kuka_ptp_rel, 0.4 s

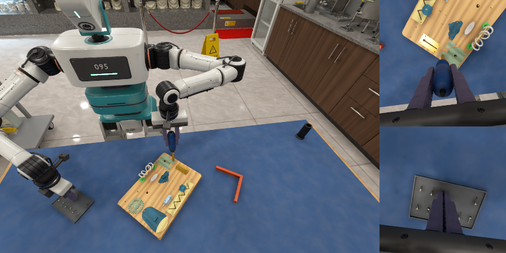R joints 64 41 -82 95 -111 83 -94, 464 -199 15, 0 0 -100, 52 85 0, 2. L joints 93 63 -89 129 -87 92 67, 349 242 182, 0 0 -100, 2 -100 0, 33. Torso joints 357. Base. Camera 801 238 768, -67 12 -73, 15 99 2

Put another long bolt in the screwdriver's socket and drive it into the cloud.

R: PTP_REL {A1 0.18, A2 1.30, A3 2.05, A4 1.86, A5 2.68, A6 -0.16, A7 1.62}
R: GRIP(0.0)
L: PTP_REL {A1 -0.88, A2 0.03, A3 -0.46, A4 0.04, A5 -1.08, A6 -0.71, A7 -0.02}
L: GRIP(22.6)
